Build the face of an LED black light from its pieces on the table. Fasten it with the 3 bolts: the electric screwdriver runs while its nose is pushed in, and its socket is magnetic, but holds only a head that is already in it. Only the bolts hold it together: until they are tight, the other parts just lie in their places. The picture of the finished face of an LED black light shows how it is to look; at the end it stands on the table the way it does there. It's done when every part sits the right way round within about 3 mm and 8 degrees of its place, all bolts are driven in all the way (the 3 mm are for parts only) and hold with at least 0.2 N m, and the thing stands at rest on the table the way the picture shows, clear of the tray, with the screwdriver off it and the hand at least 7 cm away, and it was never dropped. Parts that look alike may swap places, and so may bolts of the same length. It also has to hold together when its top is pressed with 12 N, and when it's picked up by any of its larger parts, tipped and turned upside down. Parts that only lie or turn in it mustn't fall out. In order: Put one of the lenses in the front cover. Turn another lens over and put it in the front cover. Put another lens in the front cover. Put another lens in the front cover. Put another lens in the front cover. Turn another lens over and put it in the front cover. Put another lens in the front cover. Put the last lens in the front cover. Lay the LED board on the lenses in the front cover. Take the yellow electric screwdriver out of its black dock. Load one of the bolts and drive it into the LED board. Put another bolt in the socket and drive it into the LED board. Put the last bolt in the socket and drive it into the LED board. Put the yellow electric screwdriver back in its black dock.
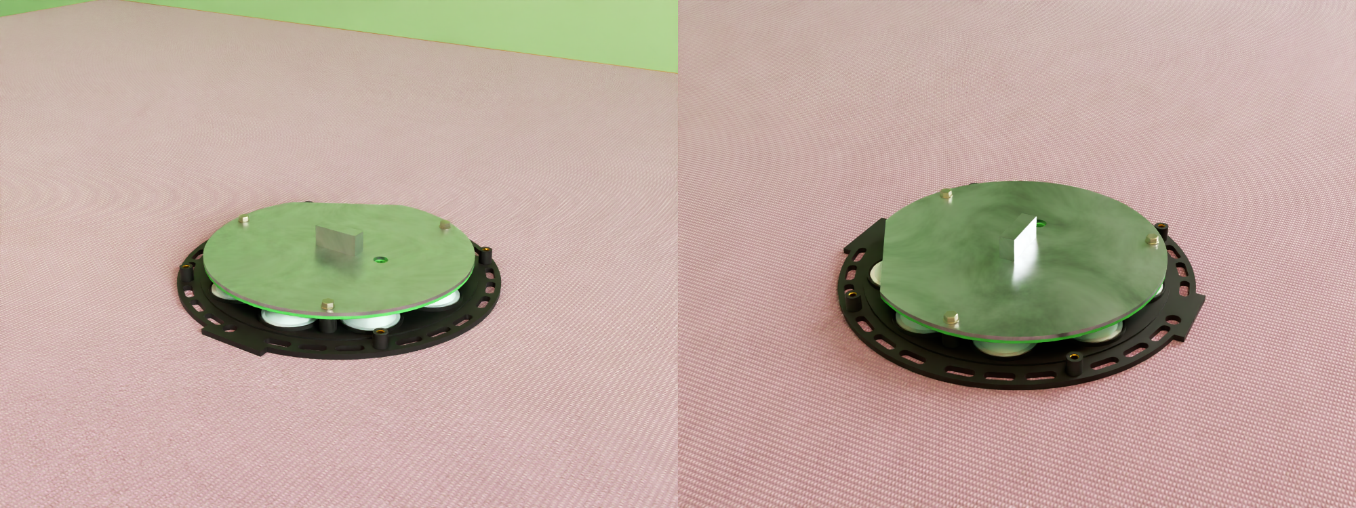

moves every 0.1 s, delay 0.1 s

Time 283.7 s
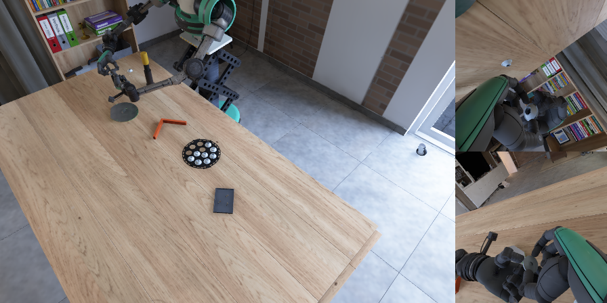C548 R347717580559551437425508435014t518527607i517567608m506544565r490542558l478541552e353696710 L345716582445447564530416456015t516474605i517431606m506456570r491460562l479460556e455704578

Lm500500497r500499498l500500498
Lt500498500i500502500m500500497
Ri501496498 Lm500499498r499499499l500499499
Rt499503499 Lt500497500i500503500r499499499l500499499
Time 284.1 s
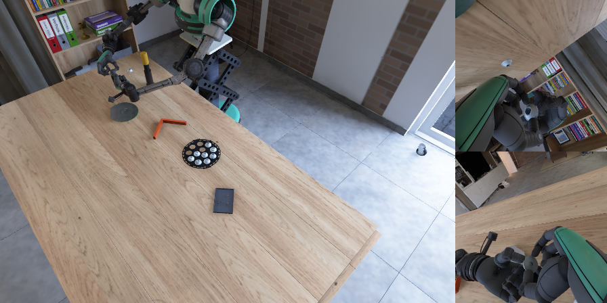C548 R347717580559551437425508435014t518527607i517567608m506544565r490542558l478541552e353696710 L345716582445447564530416456013t517473606i517433607m506456566r491459559l479460553e455704578

Lm500499499
Lt501496499r500499499
Li500503499r500499499
hold
